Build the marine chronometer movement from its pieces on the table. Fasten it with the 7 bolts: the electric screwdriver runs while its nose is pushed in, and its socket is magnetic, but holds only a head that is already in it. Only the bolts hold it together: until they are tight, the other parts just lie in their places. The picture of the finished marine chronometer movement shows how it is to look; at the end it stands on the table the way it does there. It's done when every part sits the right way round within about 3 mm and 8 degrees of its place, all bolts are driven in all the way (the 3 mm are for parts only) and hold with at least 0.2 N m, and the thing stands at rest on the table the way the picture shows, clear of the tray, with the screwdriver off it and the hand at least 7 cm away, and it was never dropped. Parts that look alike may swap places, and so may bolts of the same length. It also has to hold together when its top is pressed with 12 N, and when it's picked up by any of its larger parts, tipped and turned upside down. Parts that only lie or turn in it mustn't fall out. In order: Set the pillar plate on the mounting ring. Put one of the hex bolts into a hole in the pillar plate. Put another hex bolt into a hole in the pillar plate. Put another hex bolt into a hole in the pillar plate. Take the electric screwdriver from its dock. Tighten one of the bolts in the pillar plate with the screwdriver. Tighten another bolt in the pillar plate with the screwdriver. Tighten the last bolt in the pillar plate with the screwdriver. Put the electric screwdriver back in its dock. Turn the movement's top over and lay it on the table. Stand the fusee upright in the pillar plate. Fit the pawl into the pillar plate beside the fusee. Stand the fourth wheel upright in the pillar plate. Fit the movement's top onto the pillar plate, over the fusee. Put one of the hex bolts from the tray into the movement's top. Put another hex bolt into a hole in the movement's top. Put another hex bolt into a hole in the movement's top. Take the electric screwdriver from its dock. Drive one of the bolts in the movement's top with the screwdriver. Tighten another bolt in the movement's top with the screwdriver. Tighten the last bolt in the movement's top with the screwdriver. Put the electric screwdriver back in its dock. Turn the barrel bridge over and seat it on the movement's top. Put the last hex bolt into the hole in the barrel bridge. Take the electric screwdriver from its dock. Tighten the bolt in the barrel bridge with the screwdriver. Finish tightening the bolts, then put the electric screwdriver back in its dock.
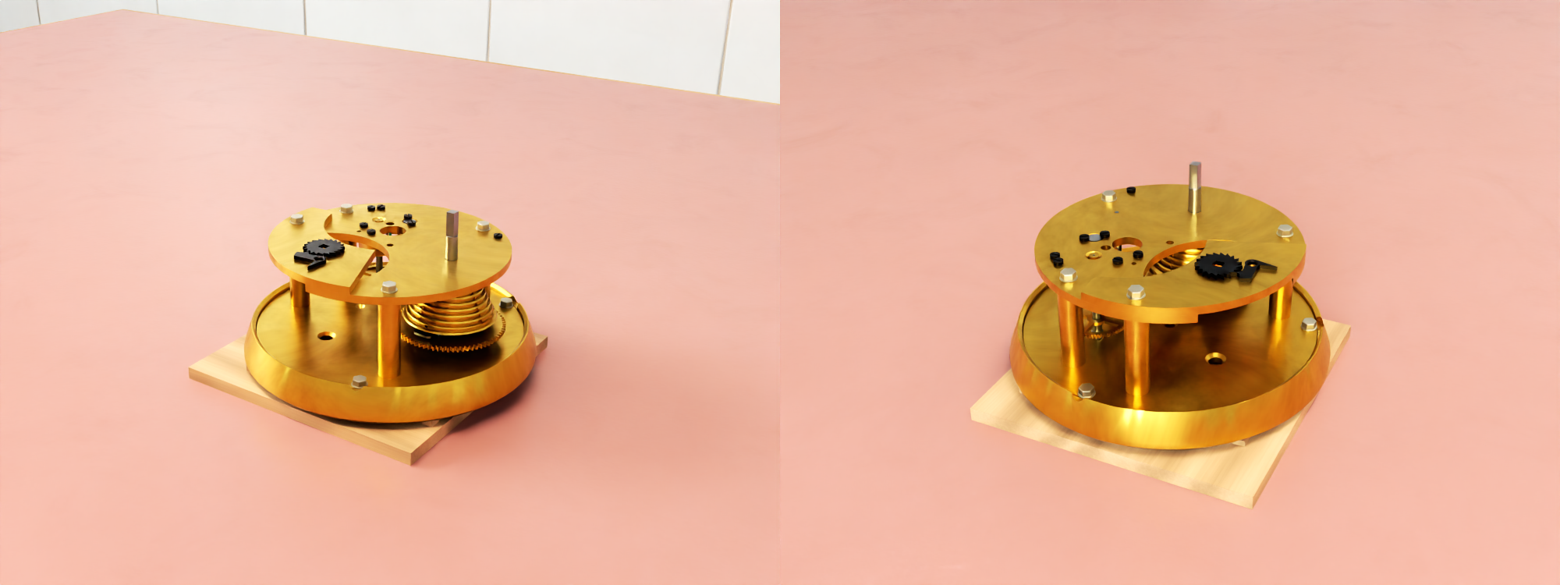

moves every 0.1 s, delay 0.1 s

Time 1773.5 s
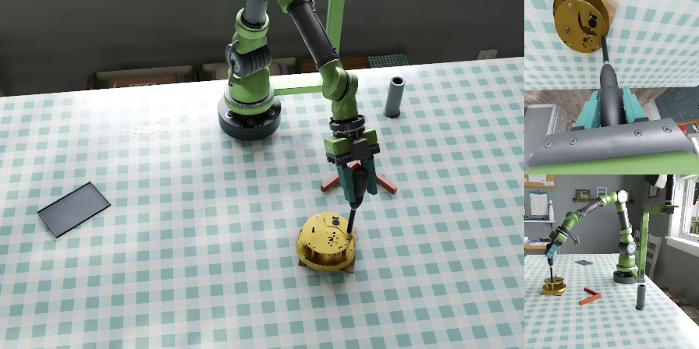C550 R549751447523582447592500540039e500674540

hold
hold
hold
hold
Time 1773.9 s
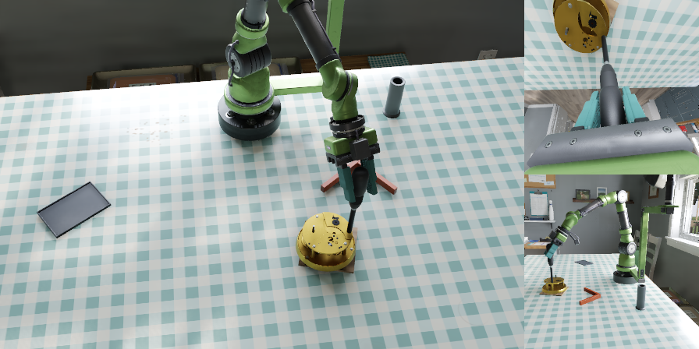C550 R549751447523582447592500540039e500674540

hold
hold
hold
hold
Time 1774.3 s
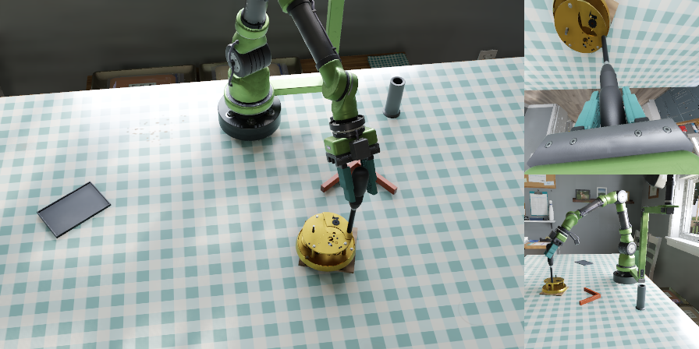C550 R549751447523582447592500540039e500674540

hold
hold
hold
hold
